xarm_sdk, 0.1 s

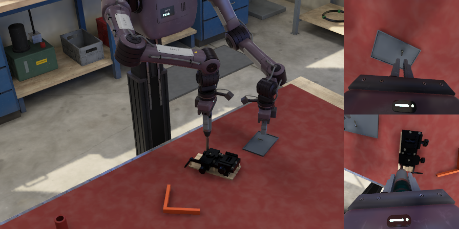R 435 -82 182, 0 -1 -100, 58 -82 1, 34. L 490 179 57, 0 0 -100, -62 79 0, 10. Base. Camera 1619 -1061 1263, -68 47 -56, 59 80 -5
right.set_servo_cartesian([434.7, -81.8, 181.6, 179.6, 0.0, 35.4])
right.set_gripper_position(261)
left.set_servo_cartesian([490.4, 179.3, 57.1, -179.9, 0.0, -141.7])
left.set_gripper_position(73)
base.move(0.0, 0.0, 0.0)

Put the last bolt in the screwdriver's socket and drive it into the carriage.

right.set_servo_cartesian([433.8, -82.2, 174.5, 179.8, -0.2, 35.4])
right.set_gripper_position(0)
left.set_servo_cartesian([490.5, 179.5, 56.0, -179.9, 0.0, -141.7])
left.set_gripper_position(75)
base.move(0.0, -0.1, 0.0)
